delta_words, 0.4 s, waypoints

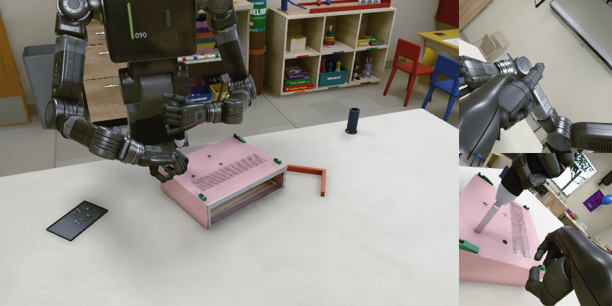R -144 653 938, 37 93 4, 88 -37 31, 3, tips 17 34 106, 18 60 108, 7 44 74, -10 40 66, -21 39 60. L -202 497 1073, -97 -7 23, 22 12 97, 0, tips 66 -95 80, 22 -44 78, 5 -37 73, -11 -34 70, -30 -48 78. Base. Camera 792, 0 52 85, 100 0 0

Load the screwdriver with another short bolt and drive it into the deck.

R right 0 open 1t500500500i500500499m500499500r500500500l500500500 L left 1 down 4 tipaway 0t498499500i500500497m500498496r501499497l500500499 B500500500
